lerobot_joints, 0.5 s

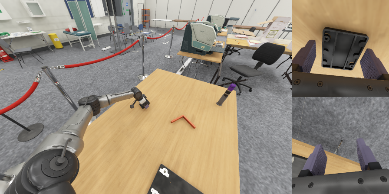R joints 55 79 -56 110 84 -91 -121, 428 -470 939, 0 0 -100, -50 -87 0, 60. L joints 38 65 -47 73 75 -54 -5, 559 572 790, 42 -4 -91, 10 99 0, 88. Torso joints 289. Base. Head 54 43. Camera 209 67 1443, 43 59 -68, 81 -59 0
{"right_j1.pos": 55.1, "right_j2.pos": 79.4, "right_j3.pos": -56.3, "right_j4.pos": 109.9, "right_j5.pos": 83.9, "right_j6.pos": -91.4, "right_j7.pos": -121.5, "right_grip.pos": 64, "left_j1.pos": 38.4, "left_j2.pos": 64.8, "left_j3.pos": -47.3, "left_j4.pos": 73.1, "left_j5.pos": 75.0, "left_j6.pos": -54.3, "left_j7.pos": -4.7, "left_grip.pos": 94, "t1.pos": 288.6, "forward.pos": 0.0, "left.pos": 0.0, "turn_left.pos": 0.0, "pan.pos": 53.9, "tilt.pos": 43.0}

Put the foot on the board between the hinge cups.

{"right_j1.pos": 55.1, "right_j2.pos": 79.5, "right_j3.pos": -56.3, "right_j4.pos": 109.9, "right_j5.pos": 83.9, "right_j6.pos": -91.4, "right_j7.pos": -121.5, "right_grip.pos": 64, "left_j1.pos": 38.5, "left_j2.pos": 64.4, "left_j3.pos": -47.3, "left_j4.pos": 72.7, "left_j5.pos": 74.7, "left_j6.pos": -54.2, "left_j7.pos": -4.8, "left_grip.pos": 51, "t1.pos": 288.6, "forward.pos": -0.1, "left.pos": 0.0, "turn_left.pos": 0.0, "pan.pos": 53.8, "tilt.pos": 43.1}
